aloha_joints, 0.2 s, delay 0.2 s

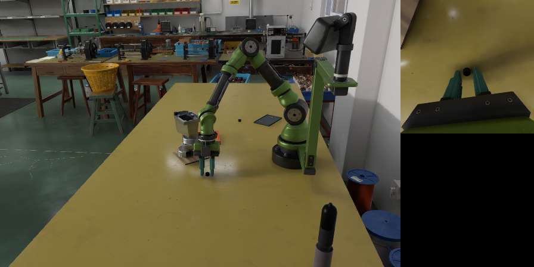R joints 15 36 42 119 -35 37 -57, 340 164 16, 0 17 -98, -100 0 0, 28. Camera 173 1244 648, 16 -91 -39, -99 -16 -4
[0.253, 0.621, 0.727, 2.072, -0.617, 0.651, -1.003, 0.30]

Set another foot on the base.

[0.253, 0.621, 0.728, 2.072, -0.617, 0.652, -1.003, 0.00]
